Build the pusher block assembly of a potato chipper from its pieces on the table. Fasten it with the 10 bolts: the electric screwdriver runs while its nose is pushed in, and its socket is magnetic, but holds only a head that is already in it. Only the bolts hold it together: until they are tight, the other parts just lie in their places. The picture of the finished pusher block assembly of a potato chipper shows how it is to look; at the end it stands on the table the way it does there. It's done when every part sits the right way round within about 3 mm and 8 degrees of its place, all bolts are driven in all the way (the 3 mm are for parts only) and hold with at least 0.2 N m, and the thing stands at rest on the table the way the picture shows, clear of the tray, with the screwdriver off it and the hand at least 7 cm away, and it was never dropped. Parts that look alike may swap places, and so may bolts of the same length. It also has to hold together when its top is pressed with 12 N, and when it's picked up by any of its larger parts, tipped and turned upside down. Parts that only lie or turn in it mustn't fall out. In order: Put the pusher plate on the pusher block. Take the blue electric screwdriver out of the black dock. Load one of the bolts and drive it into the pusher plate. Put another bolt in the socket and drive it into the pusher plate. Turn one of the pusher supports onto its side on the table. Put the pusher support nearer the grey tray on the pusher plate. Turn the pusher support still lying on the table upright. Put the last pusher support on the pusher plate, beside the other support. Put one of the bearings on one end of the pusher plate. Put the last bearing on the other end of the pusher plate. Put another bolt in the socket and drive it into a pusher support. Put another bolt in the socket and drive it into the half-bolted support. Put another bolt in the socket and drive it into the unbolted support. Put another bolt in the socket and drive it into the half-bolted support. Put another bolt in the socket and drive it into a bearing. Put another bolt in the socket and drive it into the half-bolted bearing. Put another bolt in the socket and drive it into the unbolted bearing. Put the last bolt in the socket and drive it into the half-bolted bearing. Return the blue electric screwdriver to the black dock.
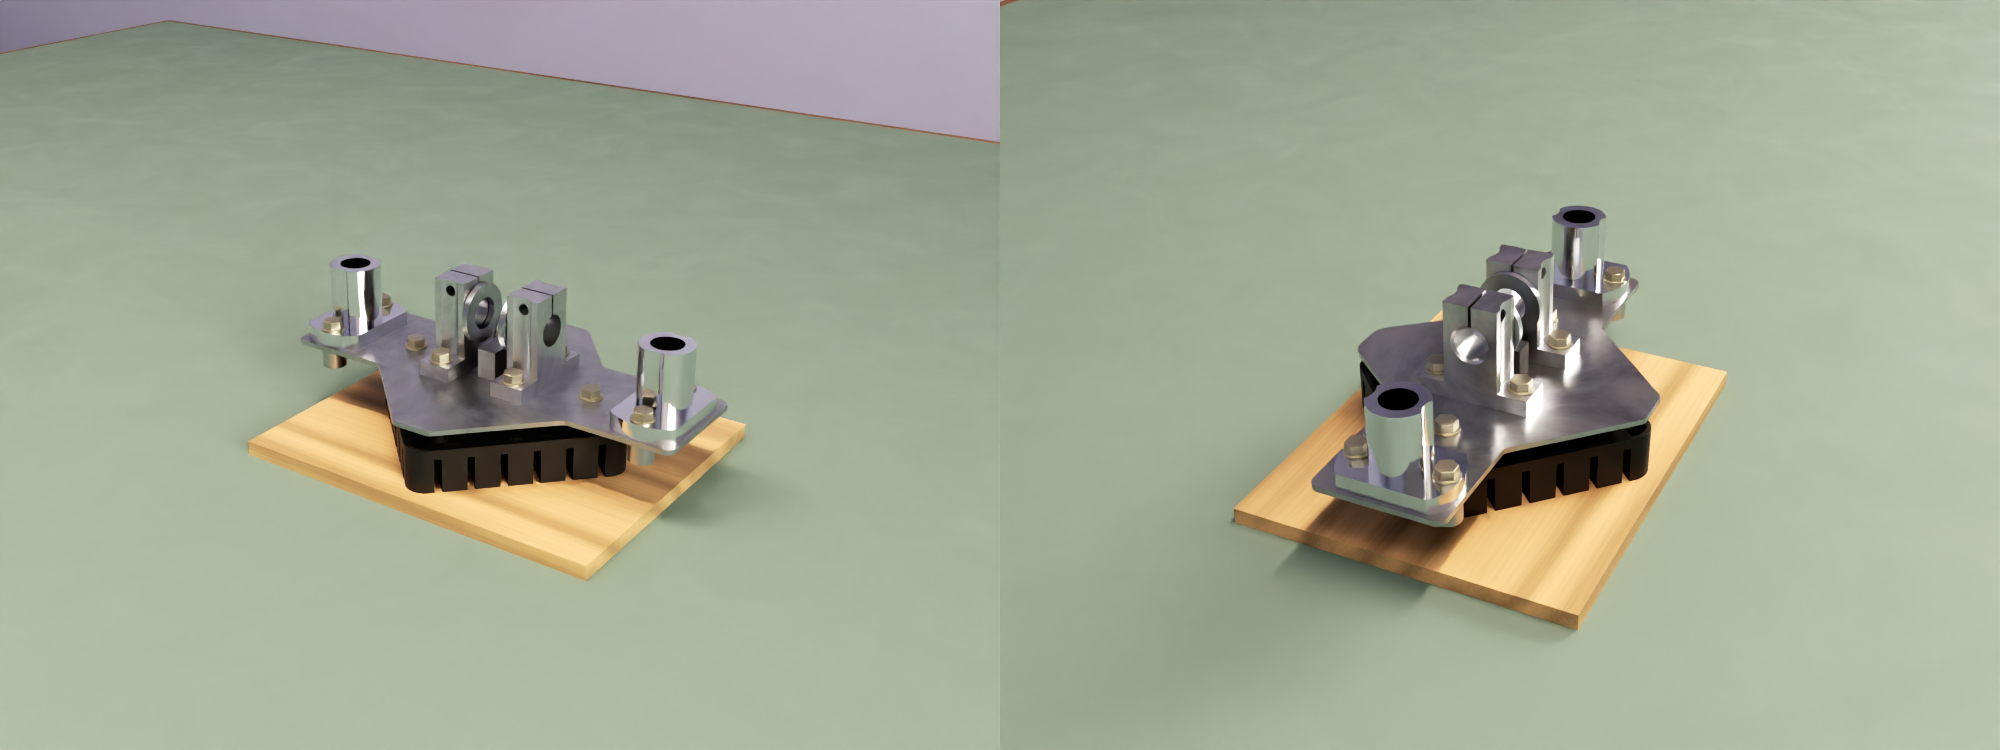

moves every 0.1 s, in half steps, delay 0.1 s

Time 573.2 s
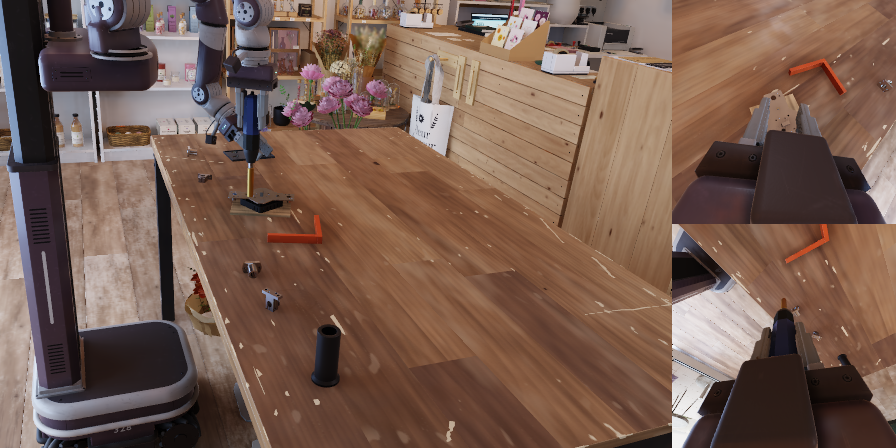C524 R463593573500600500599500484033e428477585 L463633649572558462454500411040e420530671

B498460500
B498454500
B498450501
B498445501
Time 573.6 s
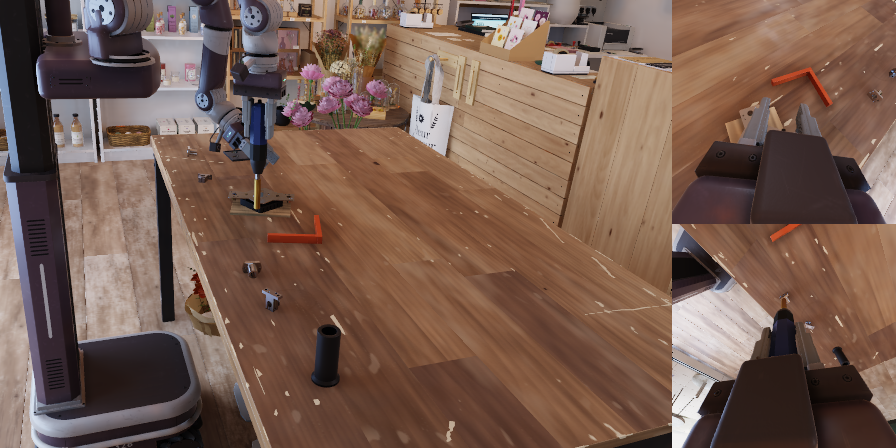C524 R469593555500600500599500485033e434477567 L470633631572558462454500411040e426530653

B497441500
B497437500
B497435500
B498432500
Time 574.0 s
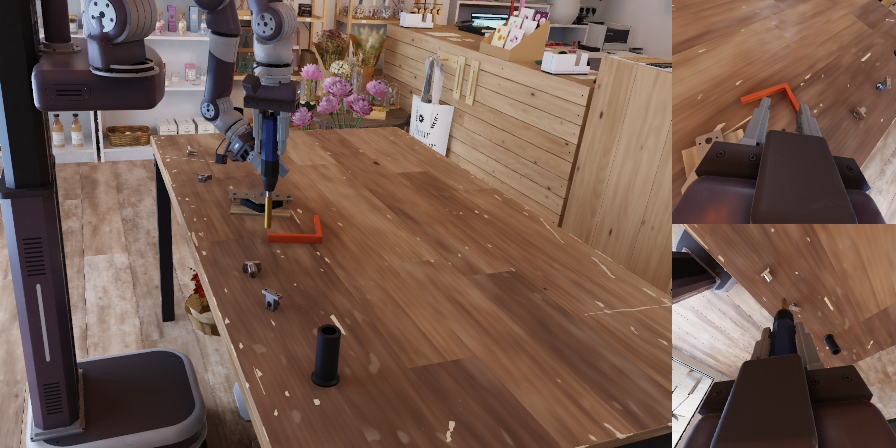C524 R478593530500600500599500485033e443477543 L478633606572558463454500411040e434530628

B498432500
B497431500
B497431501
B497432501
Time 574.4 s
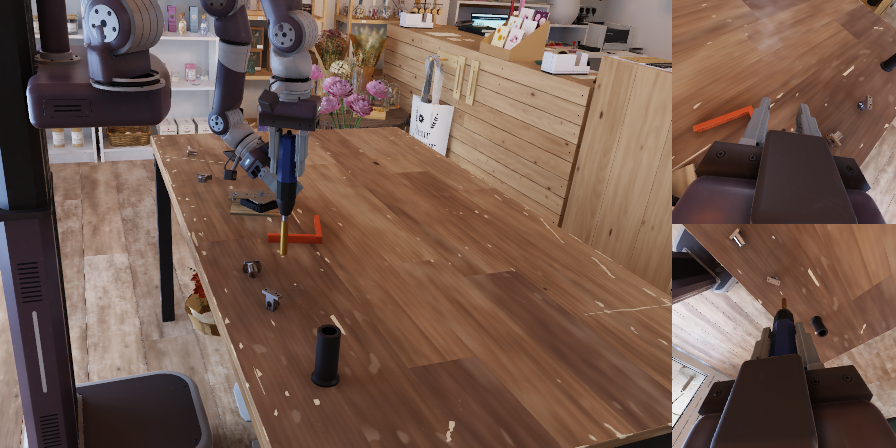C524 R488593502500600500599500485033e452477515 L488633578572558463454500411040e444530600

B497434500
B497435500
B498438500
B498442500
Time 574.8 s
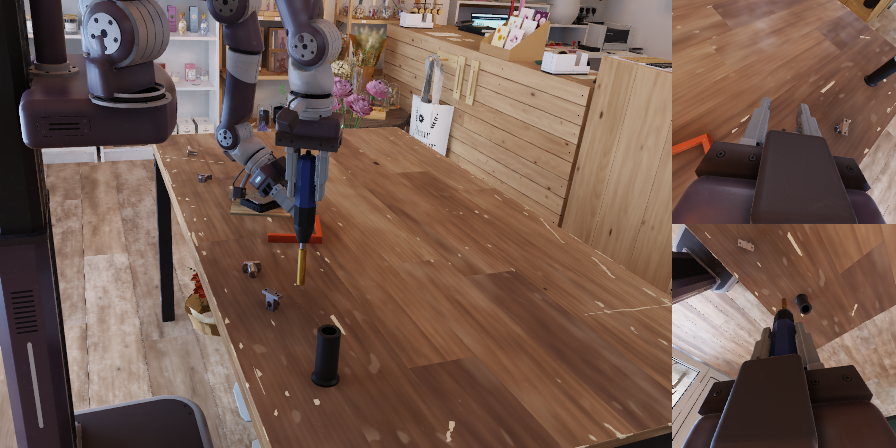C524 R497593476500600500599500485033e461477489 L497633552572558463454500411040e453530575

B498445500
B498450501
B498455500
B498461500
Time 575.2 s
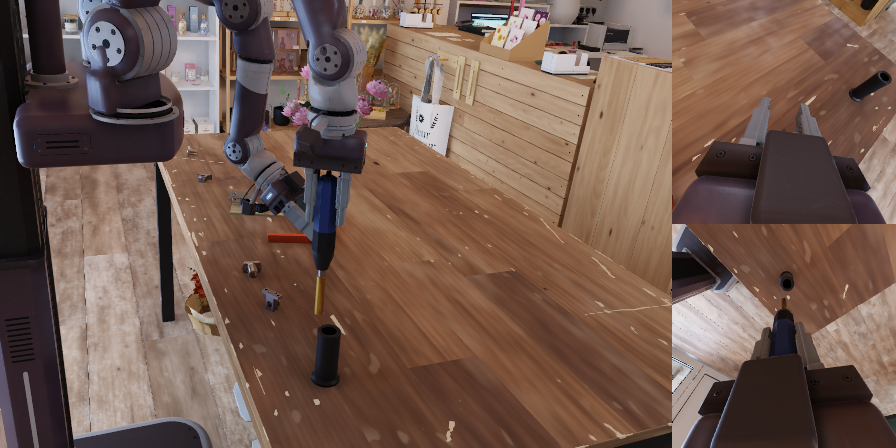C524 R504593455500600500599500485033e468476469 L504633531572558463454500411040e460530554

B498467500
B499473500
B499480500
B499487500
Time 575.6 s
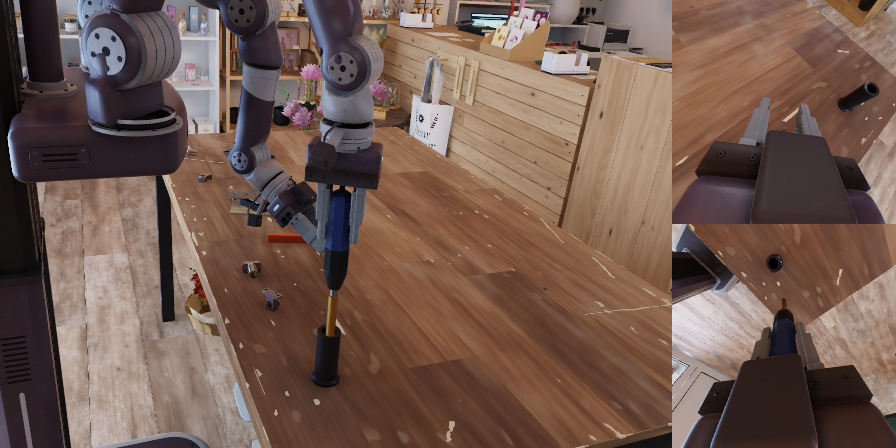C524 R508593444500600500599500485033e472476457 L508633520572558463454500411040e464530543

B500493500
hold
L497498503
hold
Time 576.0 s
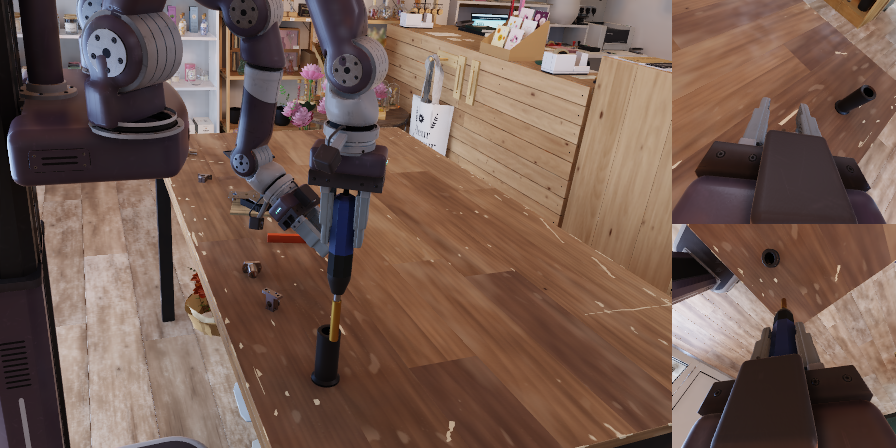C524 R508593443500600500599500485033e473476456 L508633519572558463454500411040e464530541

hold
hold
hold
hold
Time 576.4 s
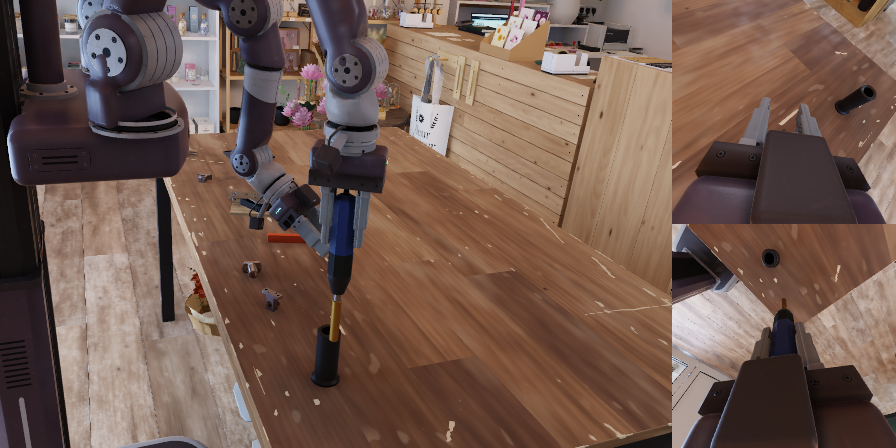C524 R508593442500600500599500485033e473477455 L508633518572558463454500411040e464530541

hold
hold
hold
hold
L497498500500500500503
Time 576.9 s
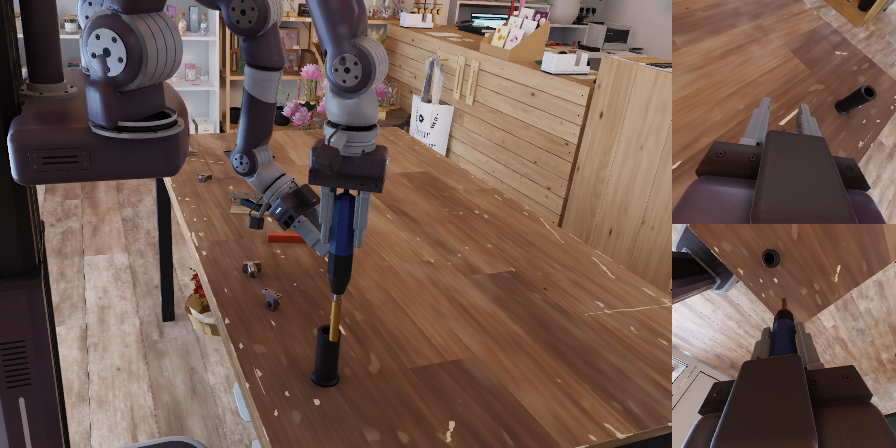C524 R508593442500600500599500485033e473477455 L508633519572558463454500411040e464530541

L490502501501502501500
L479506504503502503500
L458516508507506510500
L435528508510510516500
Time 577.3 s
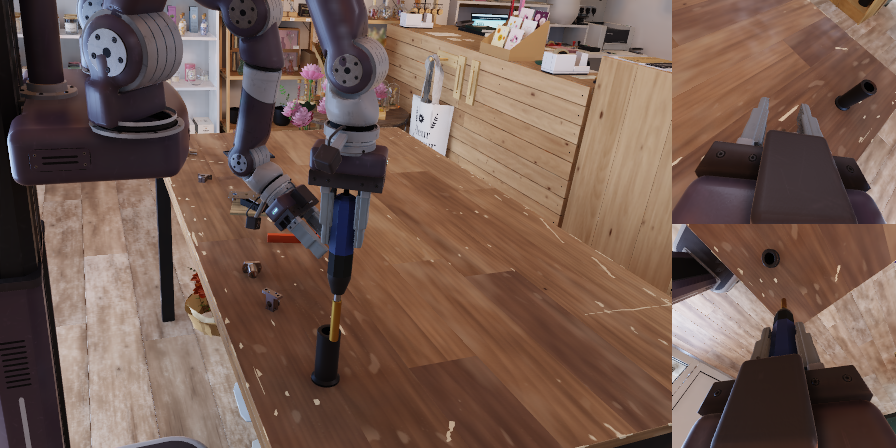C524 R508593442500600500599500485033e473477456 L504635519569562463452500412043e464530541

L414536510514512520500
L400544510516514524500
L405546510516516524500
L418548508513514521500
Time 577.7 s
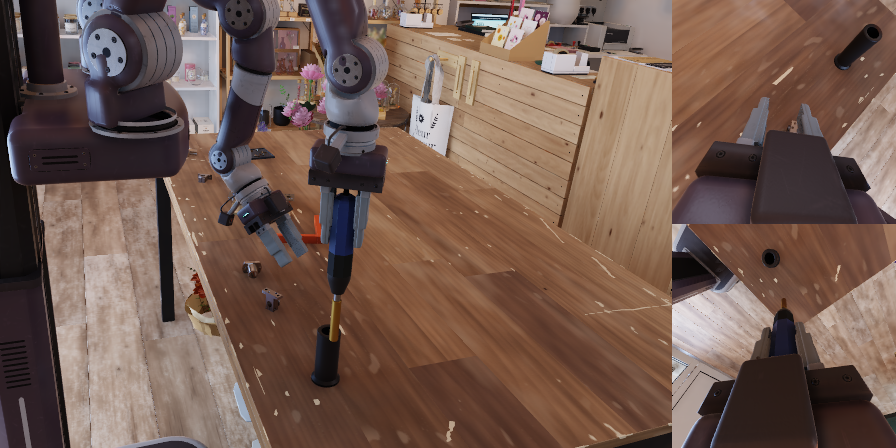C524 R508593442500600500599500485033e473477455 L485644521555576464444501417043e463532540

L443546506508510514500
L466544503504506510500
L483534500503502506500
L492522500
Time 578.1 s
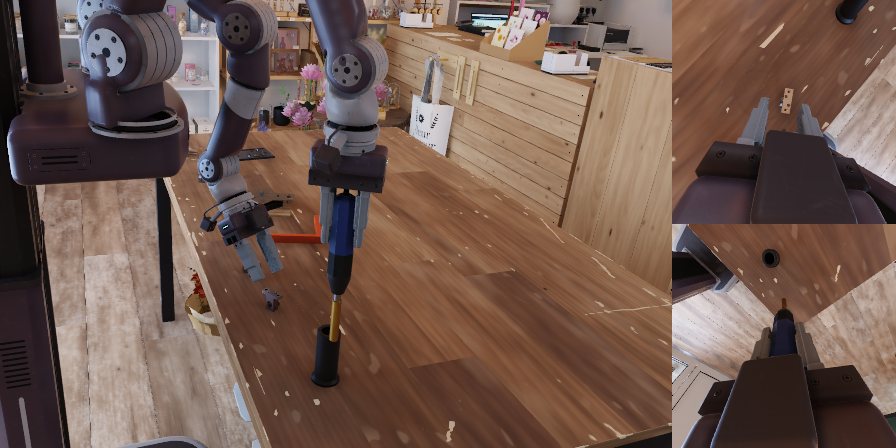C524 R508593442500600500599500485033e473477456 L477653522547581465440500420043e462538538

L494512500
hold
hold
hold
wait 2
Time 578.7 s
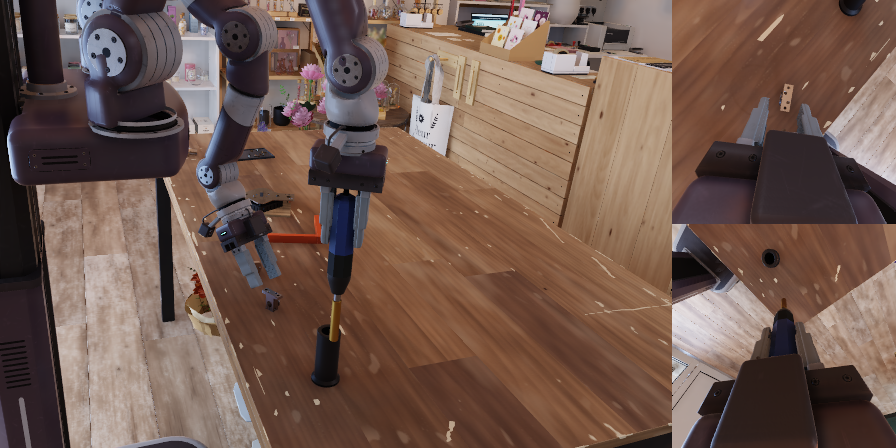C524 R508593442500600500599500485033e473477456 L477655521546581465440500420043e462540538

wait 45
L497500500500500500487
L499504499
L503510497
L506518494499502499500
L507524493
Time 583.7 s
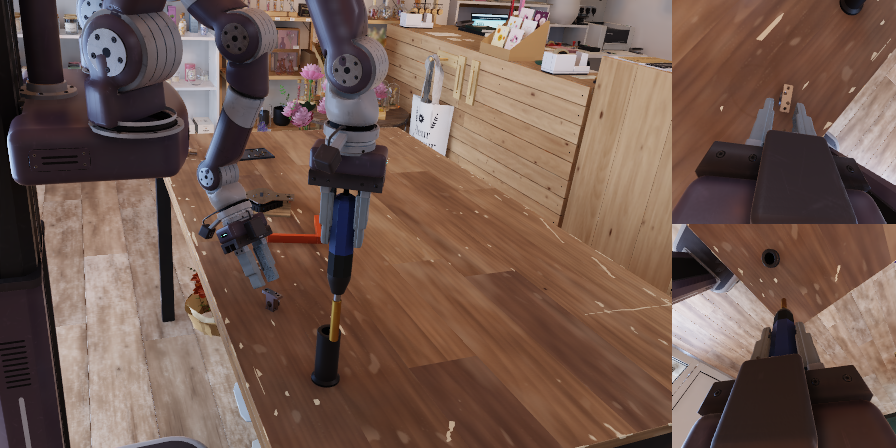C524 R508593442500600500599500485033e473477455 L477656521546581465440500420030e462542537

L506528492
L506526492
L506522494
L504514496
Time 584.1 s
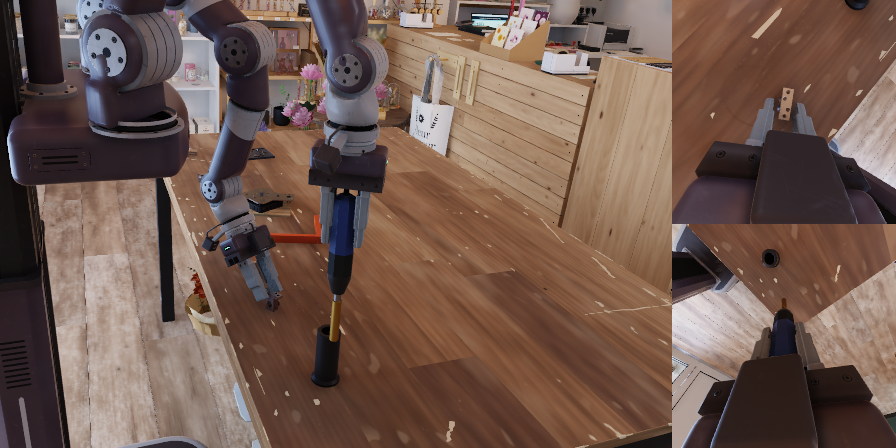C524 R508593442500600500599500485033e473477456 L479662519546581464439500421030e462548536

L501508499500502500500
L500502500
hold
hold
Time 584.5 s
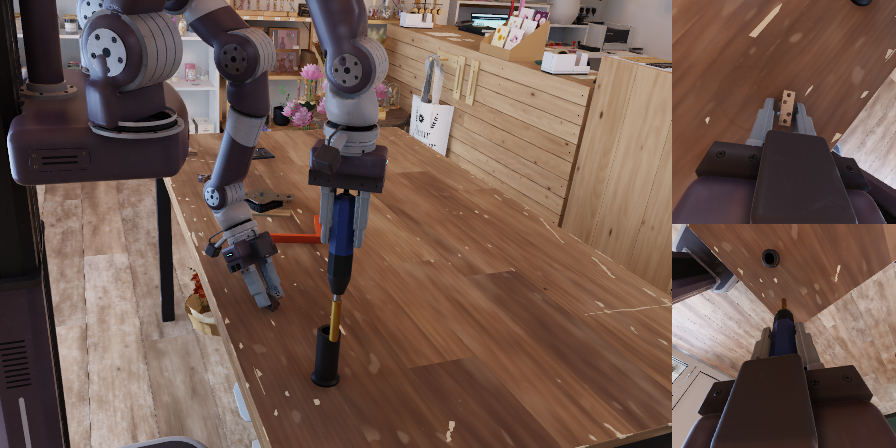C524 R508593442500600500599500485033e473477455 L480664518546581464438500421030e462549536

hold
hold
L497498500500500500470
hold
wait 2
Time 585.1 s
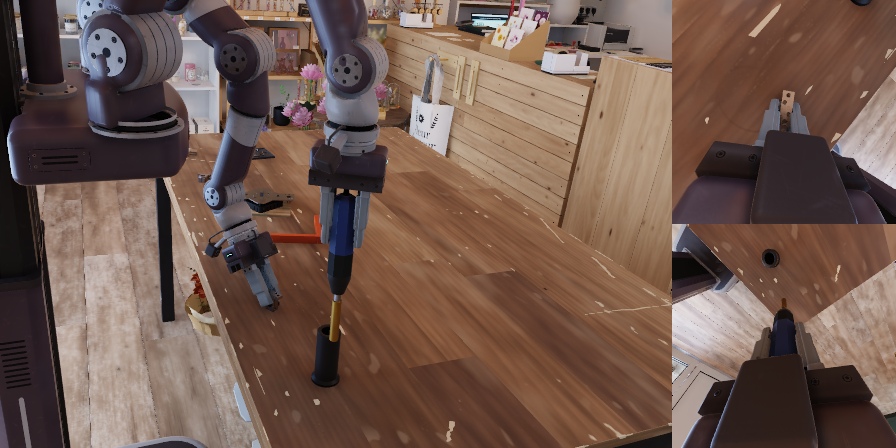C524 R508593442500600500599500485033e473477456 L480664518546581464438500421016e462549536

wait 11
L499494501
L499484501
L497470500500502497500
L499456499500506497500
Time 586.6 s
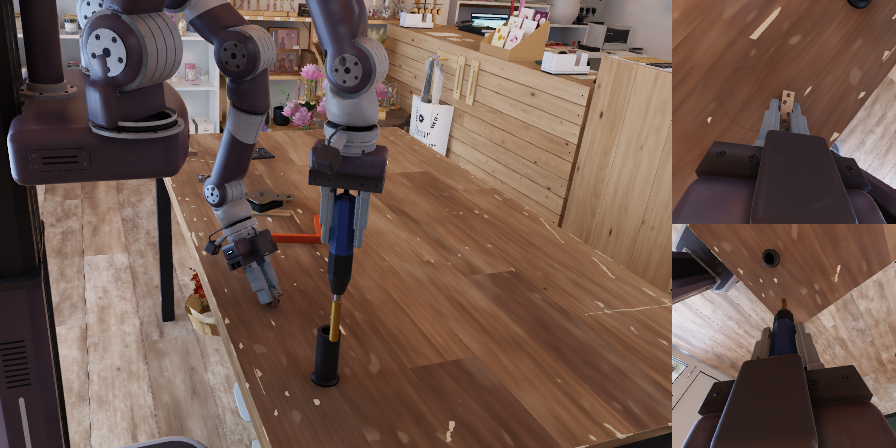C524 R508593442500600500599500485033e473477456 L480661518546581464438500422016e462546536

L500452497503518494500
L503460497503532489500
L503472497504548482500
L501486496506562475500
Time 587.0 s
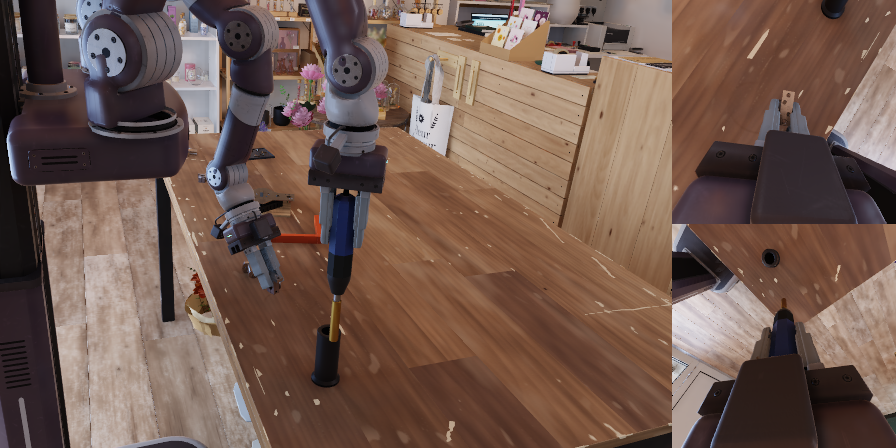C524 R508593442500600500599500485033e473477455 L481653517543579456422508437016e464539541

L500492494506570469500
L499496496507572465500
L499496496504570462500
L499496496503568458500
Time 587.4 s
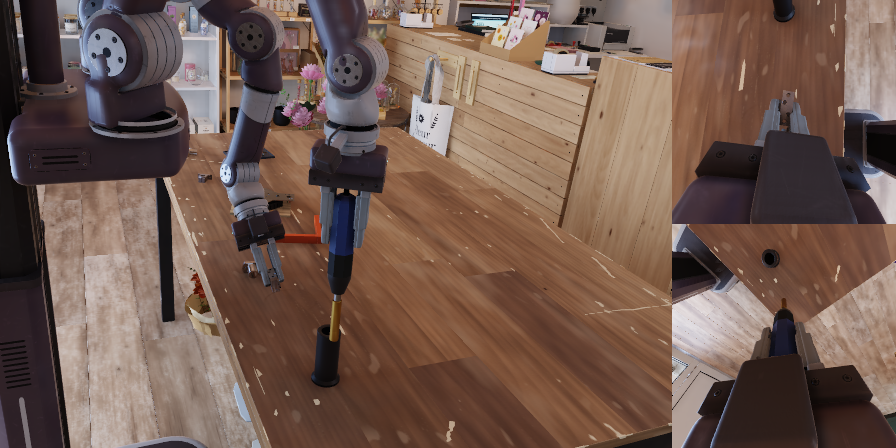C524 R508593442500600500599500485033e473477455 L481652516535571439407532484016e466542551

L499496496503568455500
L499496496502566453500
L497494497502564453500
L496494499502564451500
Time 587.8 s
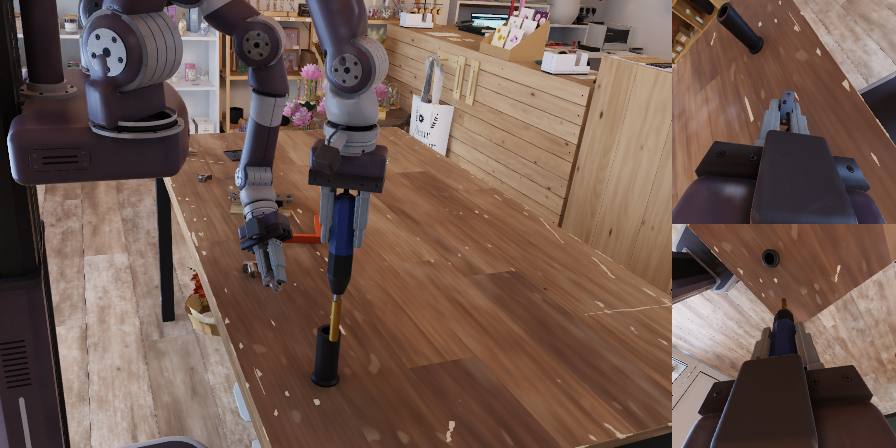C524 R508593442500600500599500485033e473477455 L481652514524563426426561528016e466546558

L499496499500562449500
L496498499500562449500
L496498499500560449500
L496498499500560449500
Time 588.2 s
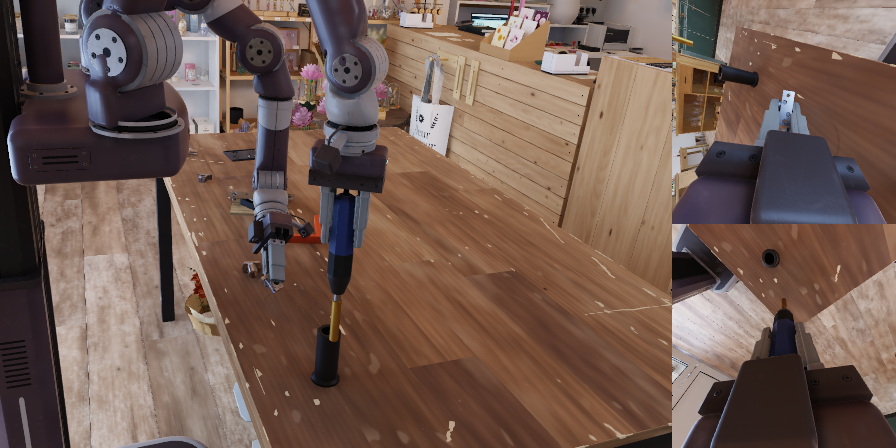C524 R508593442500600500599500485033e473477455 L481651514510557418473581553016e466550562

L496498499500560449500
L496498501500562449500
L496498501499562450500
L496496501497562449500
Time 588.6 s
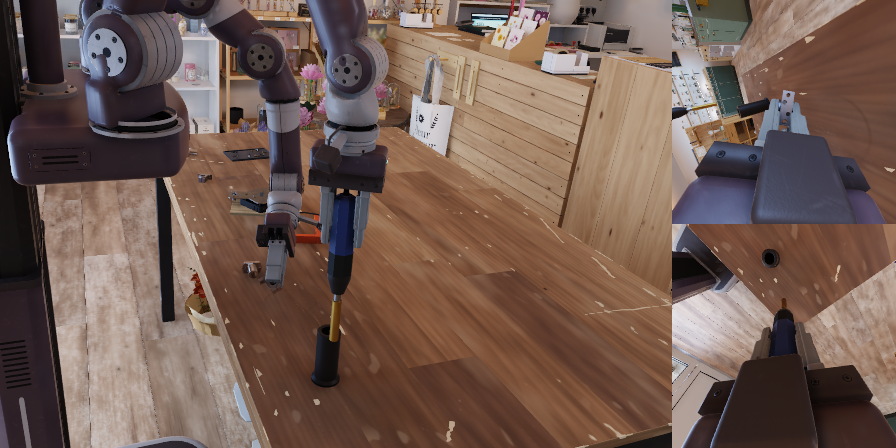C524 R508593442500600500599500485033e473477455 L481651514493556418528580552016e467552561

L494498503496564450500
L494500503496564453500
L496500504496564453500
L497500506496564453500
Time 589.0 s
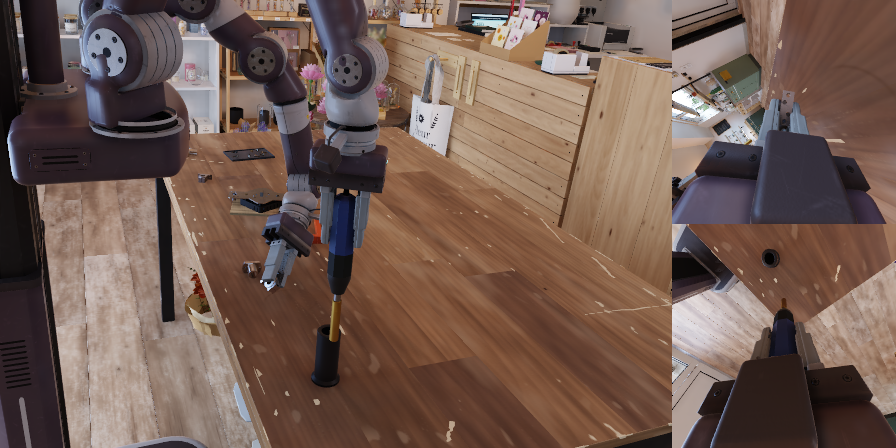C524 R508593442500600500599500485033e473477455 L480651514476559423574562525016e468553559

L496500504496566456500
L496500504494568458500
L496500504494570460500
L496500507494570463500
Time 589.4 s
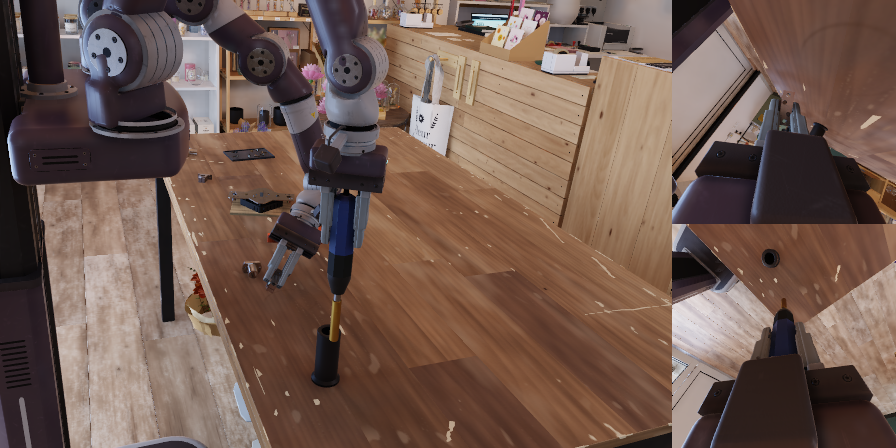C524 R508593442500600500599500485033e473477455 L480652515460567437591535480016e469553554

L499500507493570465500
L499502507493572467500
L497502508493572470500
L499502507493572473500
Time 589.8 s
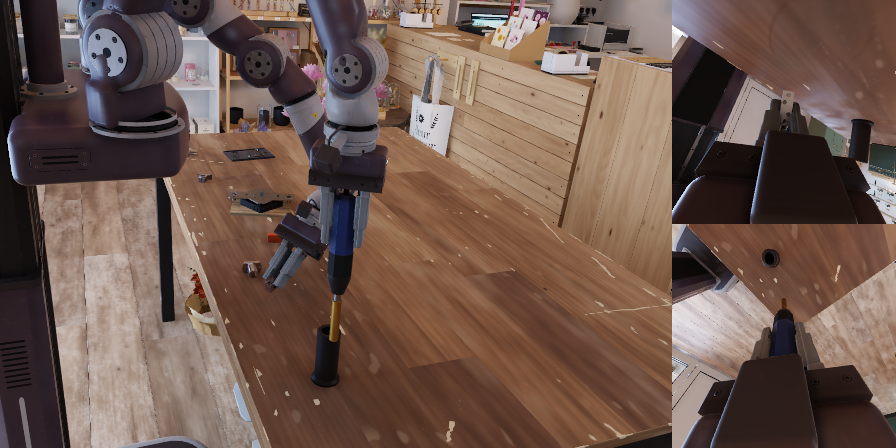C524 R508593442500600500599500485033e473477455 L480652516450576458573512433016e469553547

L499508507494568477500
L500516506496558482500
L500524506496540487500
L497530506499522493500
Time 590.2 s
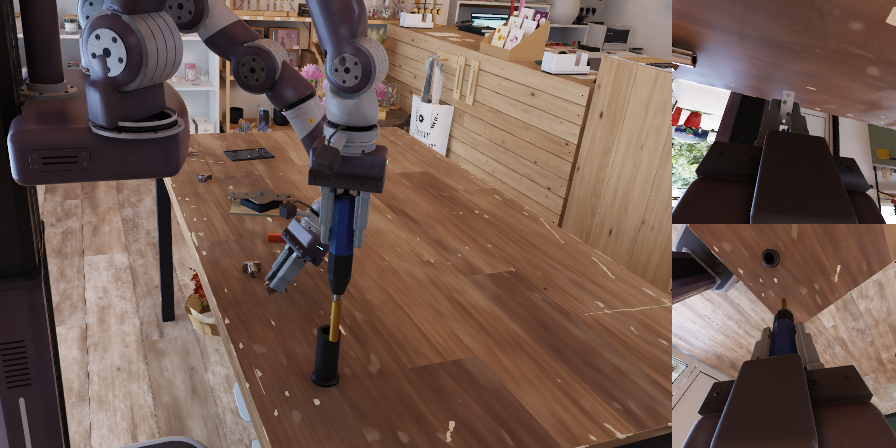C524 R508593442500600500599500485033e473476456 L480656517447581477540500408016e468556541

L497530506499510496500
L499524504
L497516503
hold
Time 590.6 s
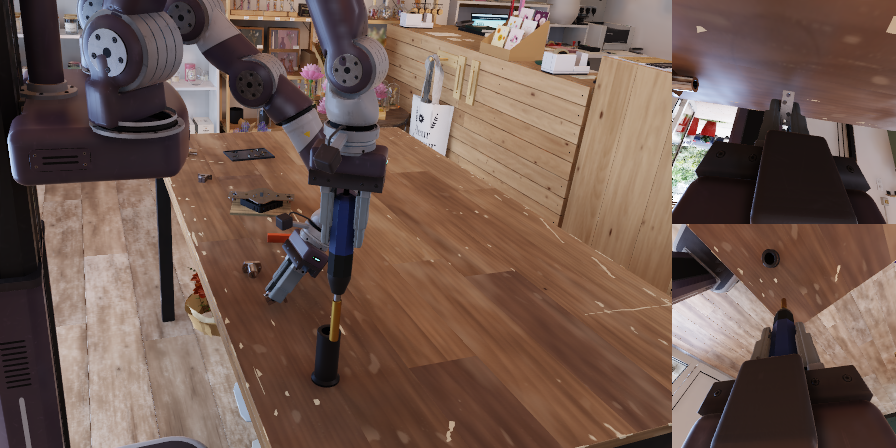C524 R508593442500600500599500485033e473476456 L480661518447582479536499407016e467561541

hold
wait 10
L497500500
L499502499
L497506497
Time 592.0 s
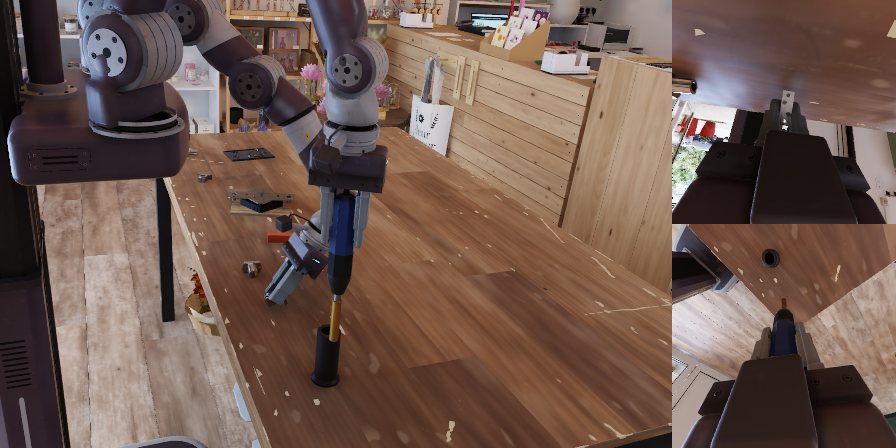C524 R508593442500600500599500485033e473477456 L480662518447582479536499407016e467562541

L496508499
L499508499500500500500
L499508499
L497506500
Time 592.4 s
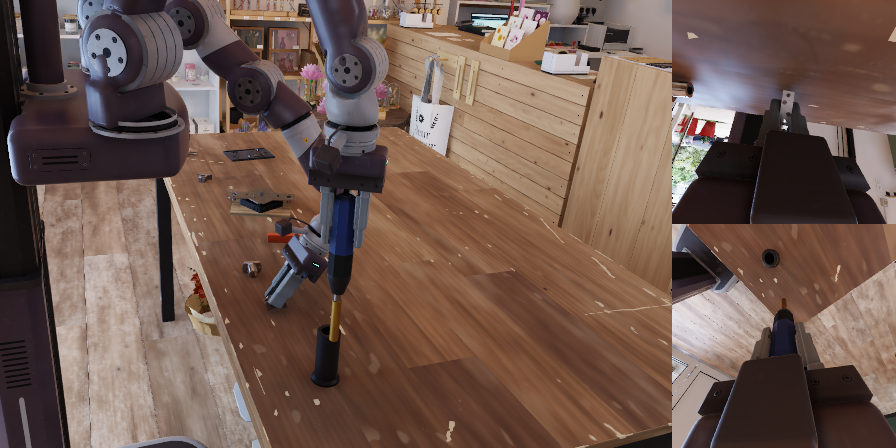C524 R508593442500600500599500485033e473477456 L480664517447582479536500407016e467565541

hold
L497502503
hold
hold
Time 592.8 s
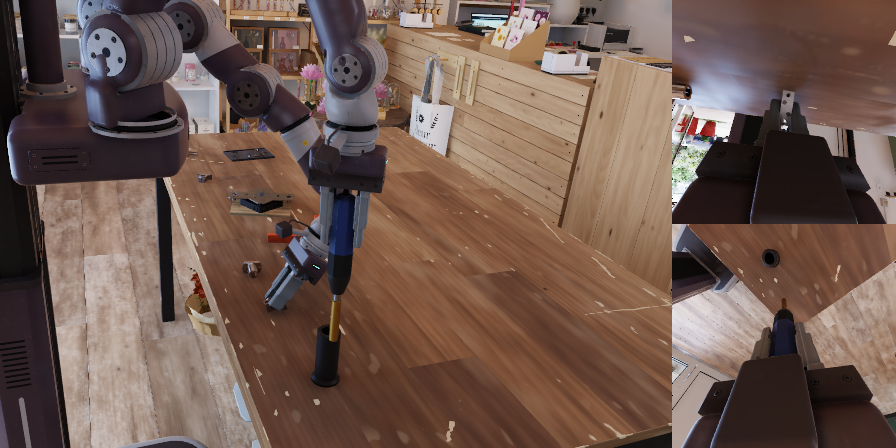C524 R508593442500600500599500485033e473477455 L480664517447582479536499407016e467565541

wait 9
L497502503500500500515
L497502503500502500510
hold
L497498500
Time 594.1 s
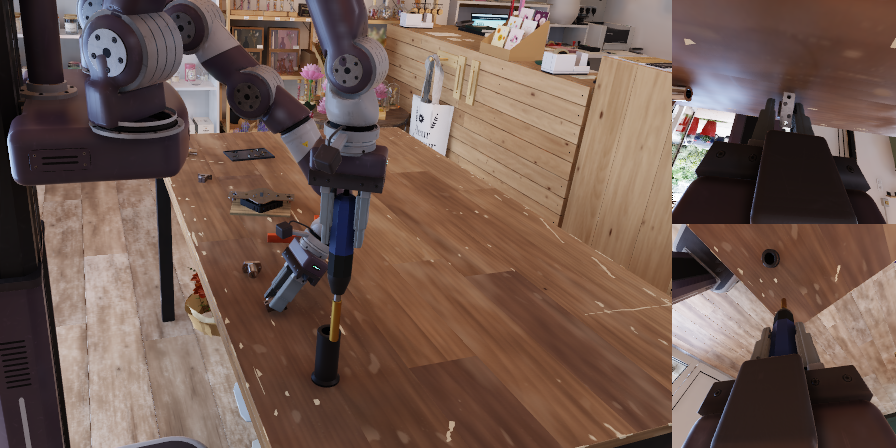C524 R508593442500600500599500485033e473477456 L480665517446582479535500406026e466566541

hold
L496496501
hold
L500494503
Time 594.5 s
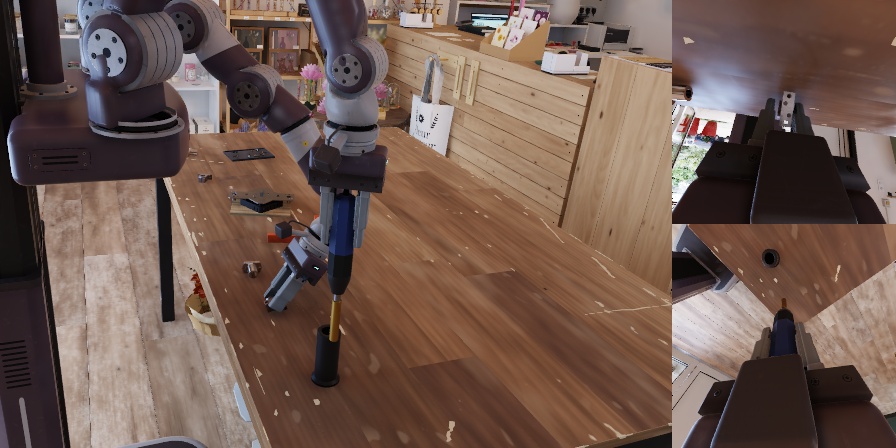C524 R508593442500600500599500485033e473476456 L480664517446582479535500406026e466565541

L503488503
L507474504
L508460509
L510448507
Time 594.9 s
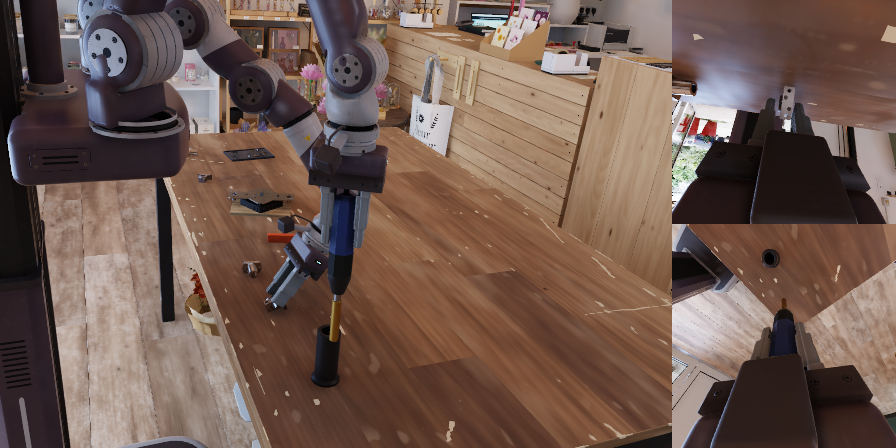C524 R508593442500600500599500485033e473477456 L482660518447582479535499406026e468561541

L508438506
L507444504
L504456501
L500476500
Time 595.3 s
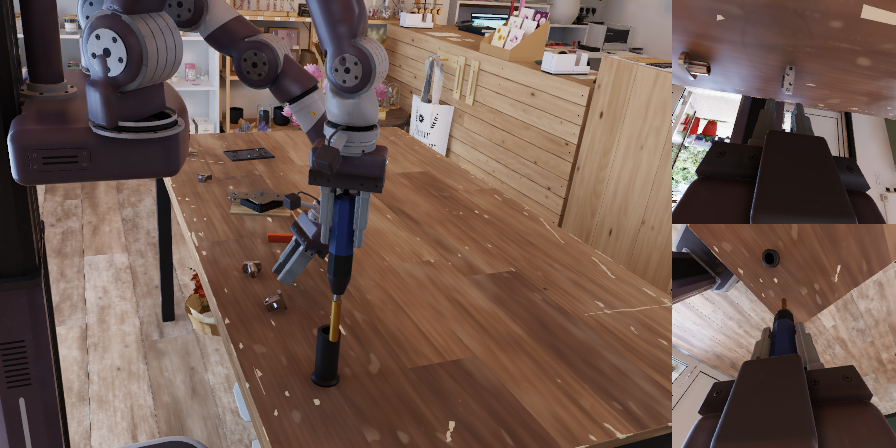C524 R508593442500600500599500485033e473477456 L484649519447582479535499406026e469550542

L499490501
hold
hold
hold
L497498500
